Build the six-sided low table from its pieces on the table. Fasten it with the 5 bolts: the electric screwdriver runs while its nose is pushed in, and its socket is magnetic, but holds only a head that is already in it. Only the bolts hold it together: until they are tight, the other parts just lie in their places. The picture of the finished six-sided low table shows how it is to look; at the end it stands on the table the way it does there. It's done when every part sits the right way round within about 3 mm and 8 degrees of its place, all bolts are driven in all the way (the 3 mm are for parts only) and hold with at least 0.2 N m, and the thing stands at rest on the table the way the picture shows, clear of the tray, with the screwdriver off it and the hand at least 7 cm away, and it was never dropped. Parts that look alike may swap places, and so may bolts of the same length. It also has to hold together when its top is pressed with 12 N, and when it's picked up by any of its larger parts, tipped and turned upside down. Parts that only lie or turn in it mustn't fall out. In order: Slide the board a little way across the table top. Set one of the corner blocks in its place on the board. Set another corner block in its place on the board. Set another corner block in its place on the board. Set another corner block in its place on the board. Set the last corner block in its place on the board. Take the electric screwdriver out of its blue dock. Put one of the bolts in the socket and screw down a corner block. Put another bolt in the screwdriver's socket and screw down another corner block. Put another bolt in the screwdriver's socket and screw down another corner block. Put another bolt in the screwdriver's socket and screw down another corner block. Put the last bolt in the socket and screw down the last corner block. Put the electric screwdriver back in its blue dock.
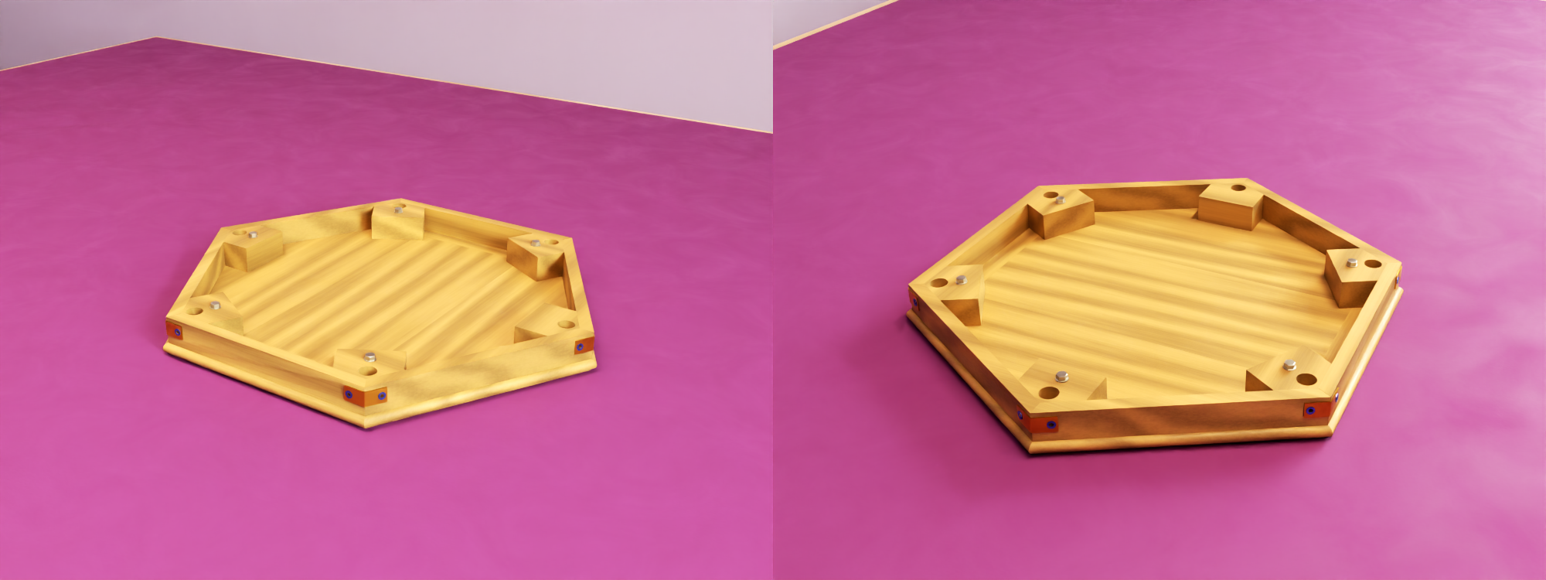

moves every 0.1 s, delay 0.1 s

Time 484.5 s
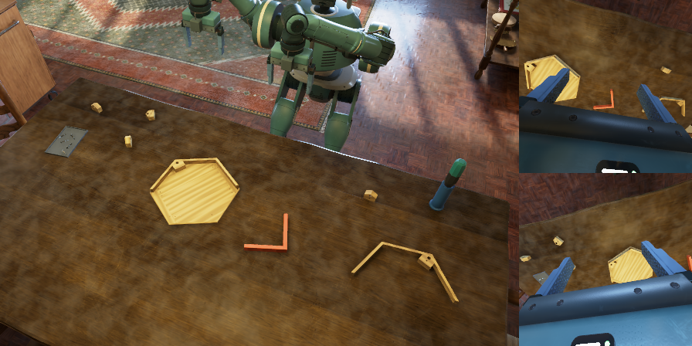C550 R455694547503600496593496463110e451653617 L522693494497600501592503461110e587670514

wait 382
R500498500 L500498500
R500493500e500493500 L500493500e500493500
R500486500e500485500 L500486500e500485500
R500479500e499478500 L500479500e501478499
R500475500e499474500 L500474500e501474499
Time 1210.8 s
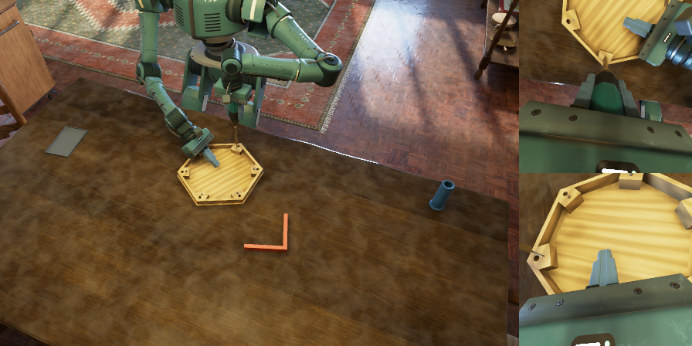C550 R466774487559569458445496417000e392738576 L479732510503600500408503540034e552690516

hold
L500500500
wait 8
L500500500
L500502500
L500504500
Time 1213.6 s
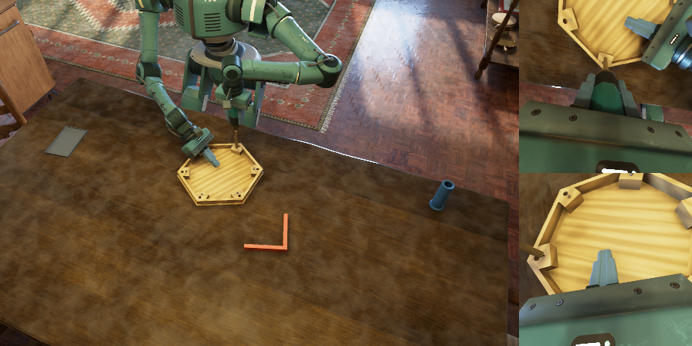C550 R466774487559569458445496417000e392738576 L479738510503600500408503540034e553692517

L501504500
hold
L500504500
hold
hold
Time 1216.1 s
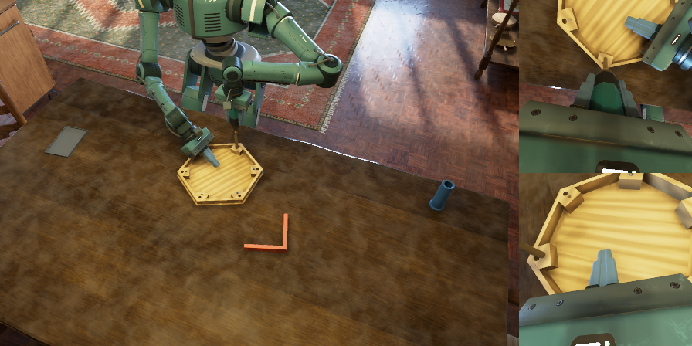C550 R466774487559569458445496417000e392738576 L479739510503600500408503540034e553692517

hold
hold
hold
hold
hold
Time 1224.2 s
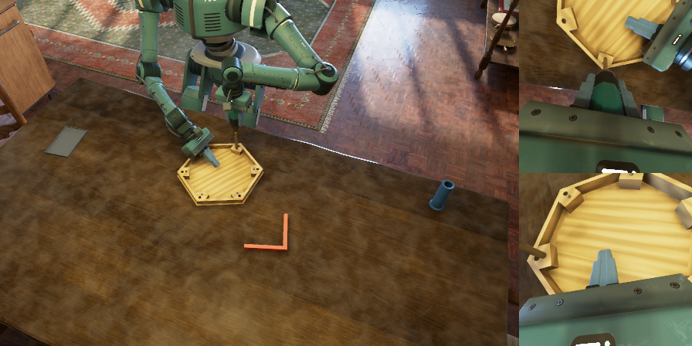C550 R466774487559569458445496417000e392738576 L479739510503600500408503540034e551701519

L500495500
L501491500e500492496
L501483499e501484494
L502477498500499500500e501480493
R499503501 L505474496500494500500e505477496
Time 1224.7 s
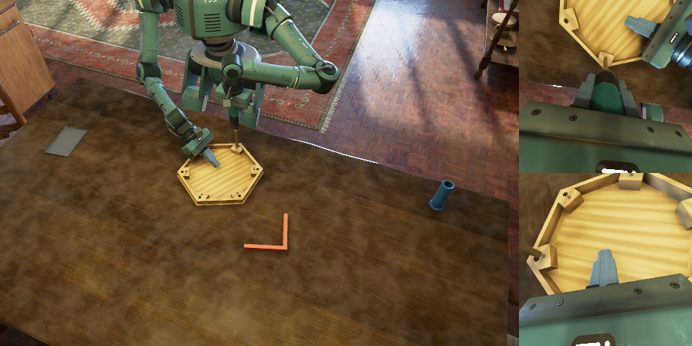C550 R466774487559569458445496417000e392738576 L479736510503600500408503540034e551698518

R499501502 L511475493501489500500e510476500
R499495501 L519476489500483500500e516475507
R499488501 L526479485500477499500
R498478500 L531481481500471499500
R495475502499500502500e490497496 L534484479500468500500
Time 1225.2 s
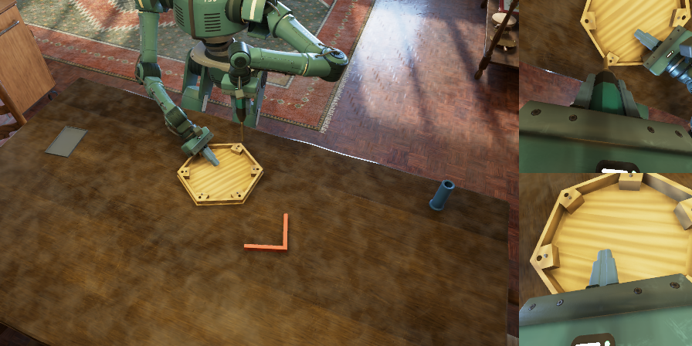C550 R465773487558570458445496417000e391738576 L485724506503600501402503522034e557686520

R489471504498499504500 L535485479500467500500
R482472508497498506500 L535485479500467499500
R473473512496496509500 L535486479500467499500
R465475514495495511500 L535487479499467499500
R460475516494495513500 L536487479499466499500
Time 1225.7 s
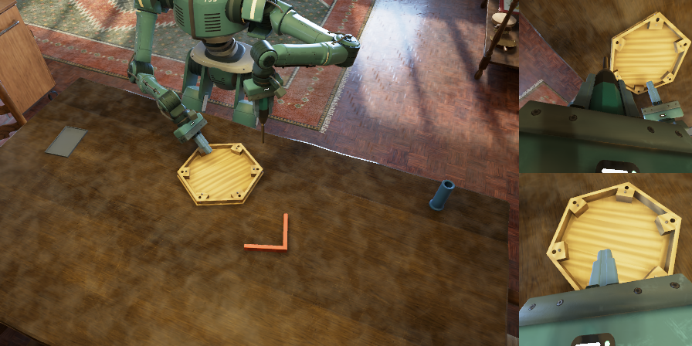C550 R460759490554572457447490416000e383736576 L501716495503600503406504465034e567680529

R457476517494495514500e463489505 L536488478500466499500
R455476518494494515500 L536488478500467499500
R454477519494493515500 L535489479500467499500
R454477519495493515500 L535490479499467500500
R453478519495493516500 L536491479499466500500
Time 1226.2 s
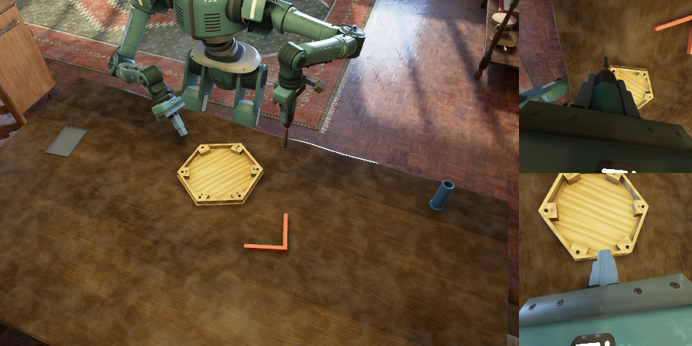C550 R438747498540579453460469414000e365731579 L519711483502600505443505418034e571676534

R453479519496493516500e464478510 L536491479499466499500
R452479519496493516500 L536491479500467499500
R452480520497492516500 L535492479500467499500
R452481521498492517500 L536493479500466500500
R452481520498492517500 L535493479499466499500
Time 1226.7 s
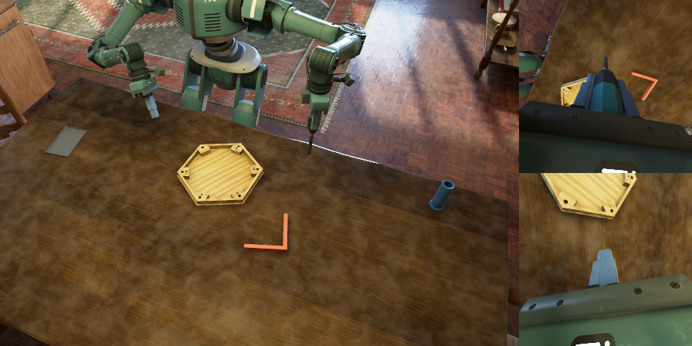C550 R411736510522583449484452414000e347721585 L540706470499600505507505400034e571675534

R452482520498492516500 L535494478499467499500
R451483520499492516500 L535494478499467499500
R452483520500492517500 L535494478500467500500
R452483520500492517500e477471527 L535494479500467500500
R452484520501492517500 L533495480499469499500e485494482
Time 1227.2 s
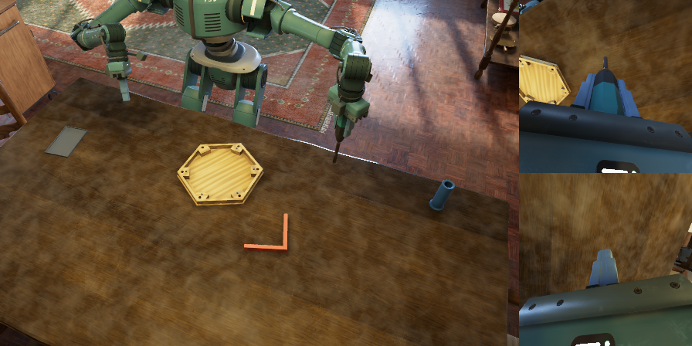C550 R388728519506586449509448415000e333708597 L557704459497600503558504419034e566676528

R450485521501492517500 L528496482499473499500
R453485520501492516500 L522497485499478499500
R459488517502494514500 L515498489500485499500
R466490514502495511500 L510498493500491499500
R476493510502496508500 L504498496
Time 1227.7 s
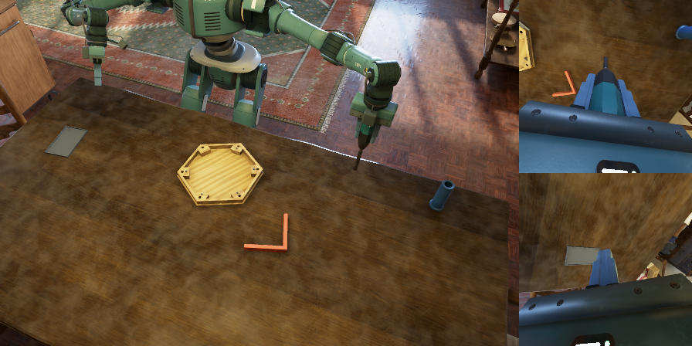C550 R361720531486585449537457418000e324694614 L574702449496600502590505458034e558673519

R484495507501498505500 L501498499499499499500
R493498503500499503500
R498500501 L500499500500500500500
hold
hold
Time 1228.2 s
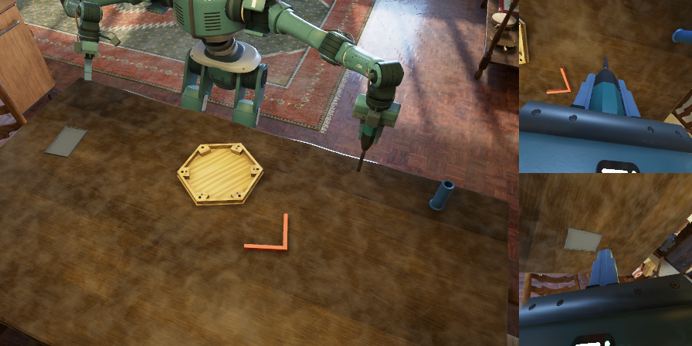C550 R353718534481584449544461419000e323690620 L575702448497600501592504461034e557672518

hold
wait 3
B500501500
B498504500
B497509500
B495513500
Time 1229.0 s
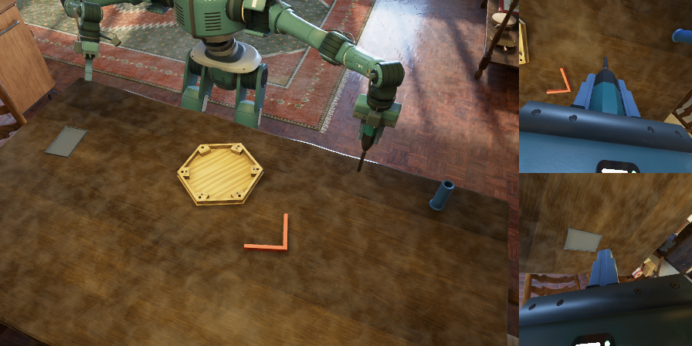C550 R354718534481584450544461419000e324690620 L576702448497600501592504461034e558672518

B493518500
B491522500
B490526500
B489529500
B487532500
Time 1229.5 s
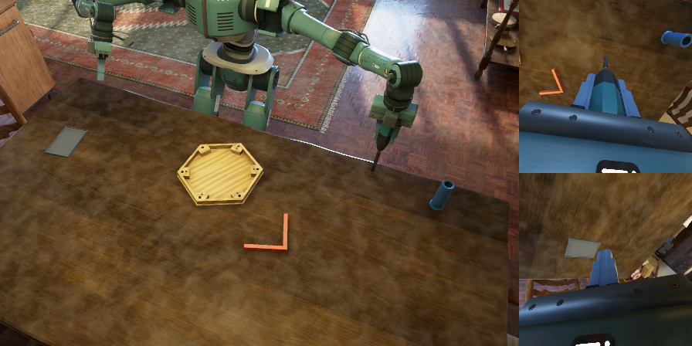C550 R366718533481584449544461419000e334690620 L588702448496600501592504461034e568672518

B486534500
B485537500
B485538500
B485539500
B485539500
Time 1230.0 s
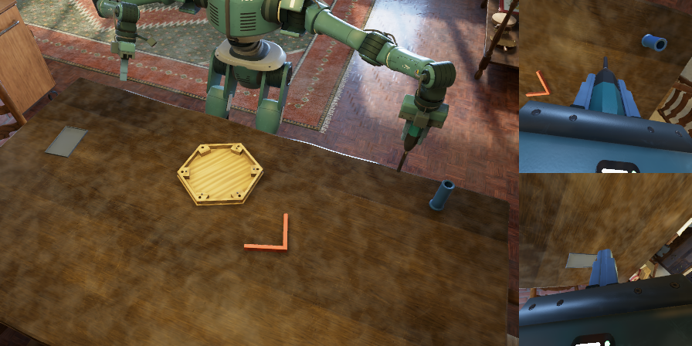C550 R386718533481584450544462419000e354690619 L608702447496600501592504461034e588672518

B485539500
B485539499
B485538499
B486536500
B487533500
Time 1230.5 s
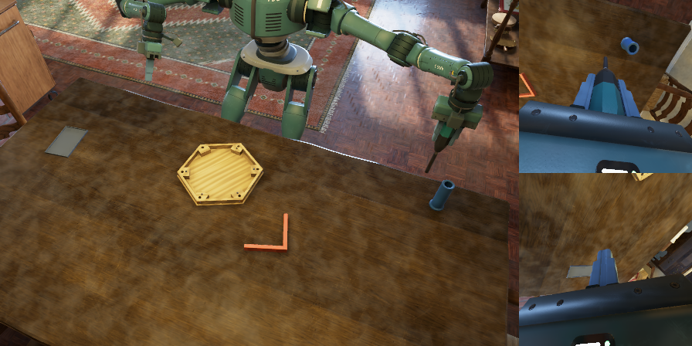C550 R406718533481584450544462419000e375690619 L627702447496600501592504460034e609672517

B488530500
B489527500
B491524500
B492520500
B494516500
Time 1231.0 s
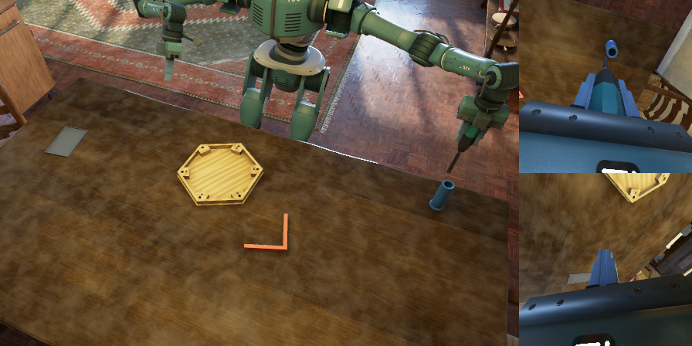C550 R423718533481584449544462419000e392690619 L645702447496600501592504460034e626672517

B496511500
B498506500
hold
hold
hold
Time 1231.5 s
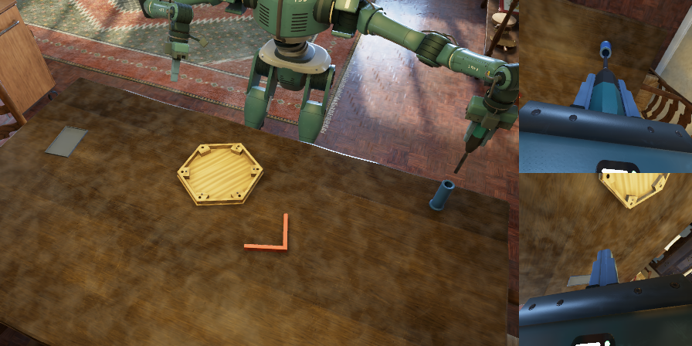C550 R428718533481584450544462419000e397690619 L649702447496600501592504460034e631672517

hold
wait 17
L500500500
L500502500
L500506501
L500510501
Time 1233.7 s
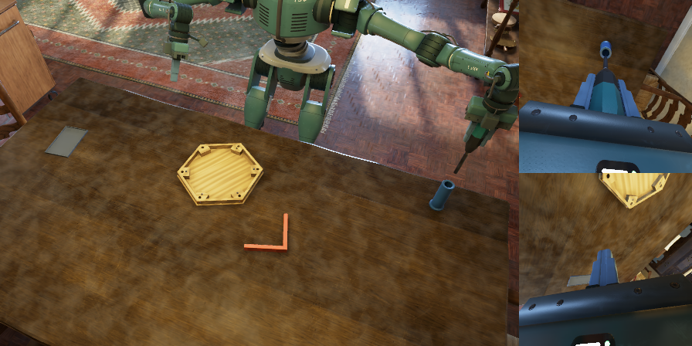C550 R427718533481584450544462419000e397690619 L649703447496600501592504460034e631672517

L501513501
L501514501
L501512501
L501509501
L500505500
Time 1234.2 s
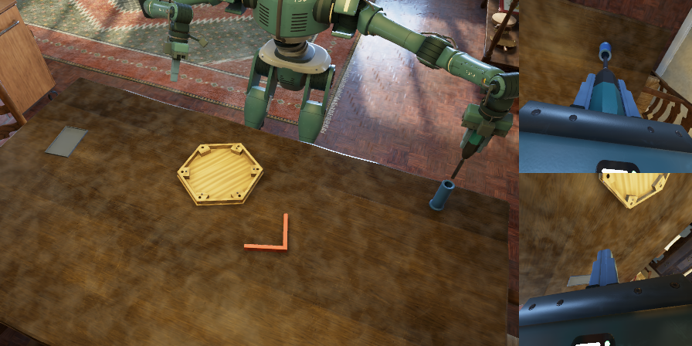C550 R427718533481584450544462419000e397690619 L650709447496600501592504460034e633676519

hold
hold
hold
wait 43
L500501500
L499505500
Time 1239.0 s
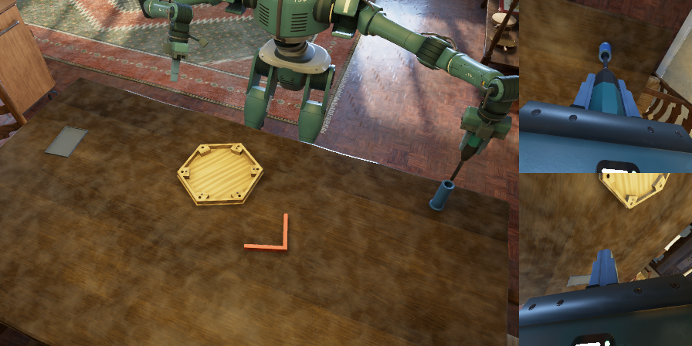C550 R427718533481584450544462419000e397690619 L650711447496600501592504461034e634676519

L499511500
L499516500
L500522500
L500526500
L500528500
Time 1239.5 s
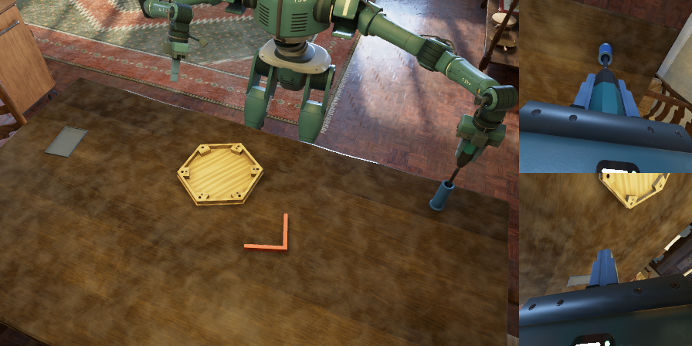C550 R427718533481584450544461419000e397690619 L650720447496600501592504461034e635679521

L499529500
L500529500
L501528500
L500525500
L500520501
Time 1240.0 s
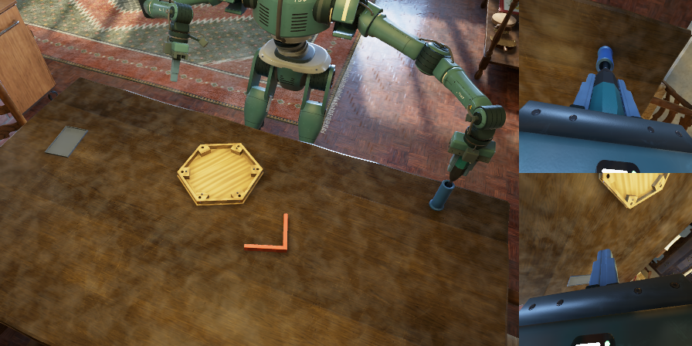C550 R427718533481584450544462419000e397690619 L650736446496600501592504461034e636684522

L500514501
L500508501
hold
hold
L500498500
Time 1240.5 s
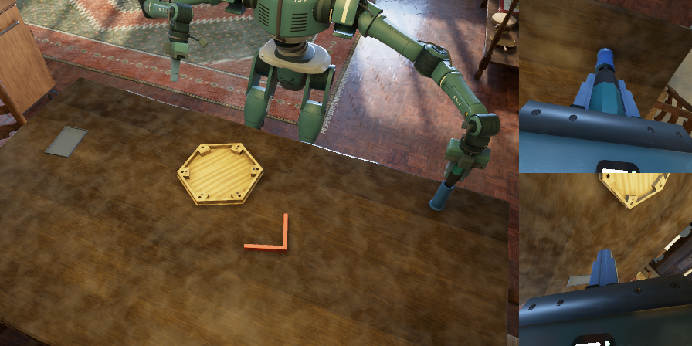C550 R427718533481584450544462419000e397690619 L650742447496600501592504461034e635686523

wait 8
L500500500
L499501500
L499503500
L500504500
L500504500
